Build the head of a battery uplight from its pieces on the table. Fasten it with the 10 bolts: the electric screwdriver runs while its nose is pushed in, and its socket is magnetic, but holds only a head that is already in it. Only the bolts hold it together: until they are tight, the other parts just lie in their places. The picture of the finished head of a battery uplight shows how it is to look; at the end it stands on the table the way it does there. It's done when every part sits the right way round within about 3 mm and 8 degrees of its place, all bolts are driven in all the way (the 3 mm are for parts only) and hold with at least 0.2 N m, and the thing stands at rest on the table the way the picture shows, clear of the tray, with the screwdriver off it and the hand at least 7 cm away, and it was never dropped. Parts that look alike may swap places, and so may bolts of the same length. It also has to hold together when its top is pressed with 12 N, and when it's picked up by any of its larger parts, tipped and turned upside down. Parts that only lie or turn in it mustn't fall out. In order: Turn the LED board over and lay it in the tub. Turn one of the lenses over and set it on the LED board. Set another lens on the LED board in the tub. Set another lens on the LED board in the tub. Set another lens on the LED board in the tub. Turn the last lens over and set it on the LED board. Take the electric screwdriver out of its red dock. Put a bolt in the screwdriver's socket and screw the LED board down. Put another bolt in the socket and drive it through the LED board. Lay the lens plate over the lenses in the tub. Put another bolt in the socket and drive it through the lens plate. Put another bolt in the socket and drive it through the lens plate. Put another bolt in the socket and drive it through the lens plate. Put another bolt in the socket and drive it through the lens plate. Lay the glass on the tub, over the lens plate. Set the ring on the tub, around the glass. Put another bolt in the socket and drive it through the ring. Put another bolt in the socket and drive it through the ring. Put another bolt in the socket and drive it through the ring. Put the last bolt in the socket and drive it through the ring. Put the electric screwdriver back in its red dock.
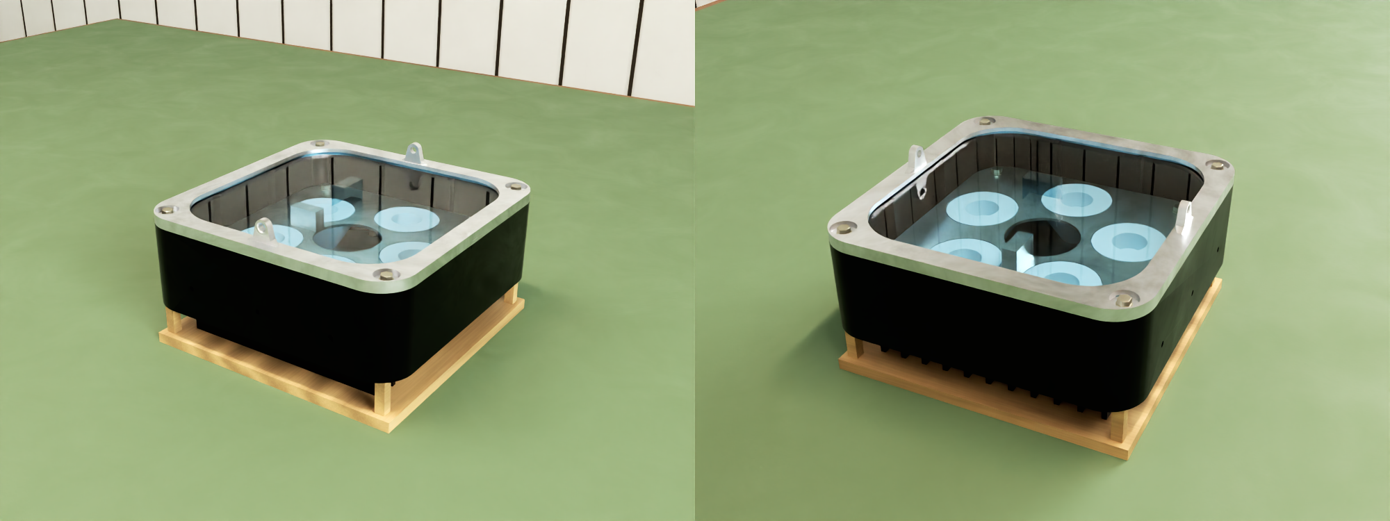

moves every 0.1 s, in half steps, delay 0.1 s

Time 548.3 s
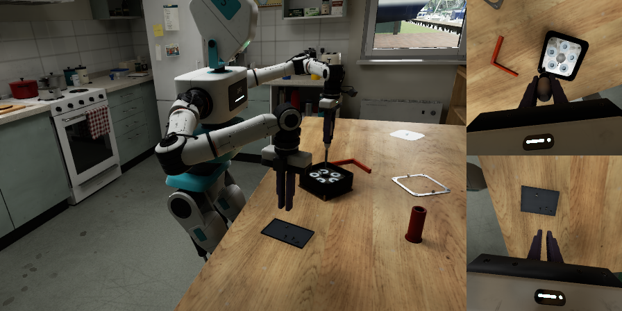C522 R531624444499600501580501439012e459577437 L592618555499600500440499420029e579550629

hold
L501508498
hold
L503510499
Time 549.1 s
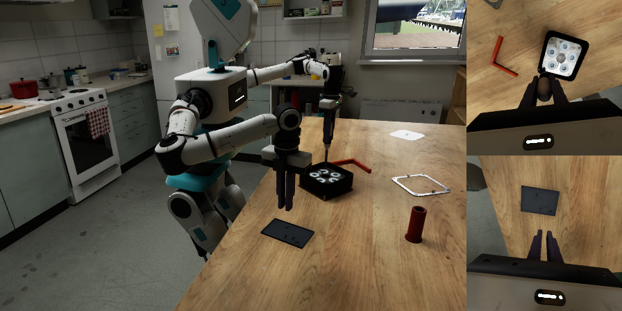C522 R531624444499600501580501439012e459577437 L592618556499600500440499420029e579551630

Le499496502
L502510501
hold
L502510501
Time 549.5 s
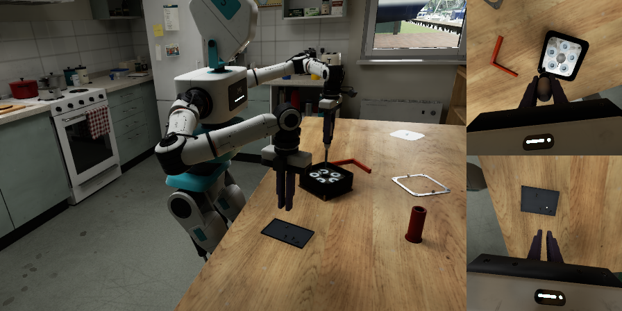C522 R531624444499600501580501439012e459577437 L592618556499600500440499420029e578550630

hold
L502510501
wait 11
L502506501
L503504499
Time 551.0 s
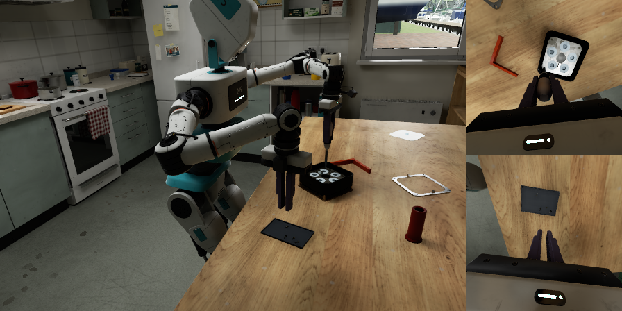C522 R531624444499600501580501439012e459577437 L592618555499600500440499420029e578550630

L503500499
L503494499
L501490498
L501484498
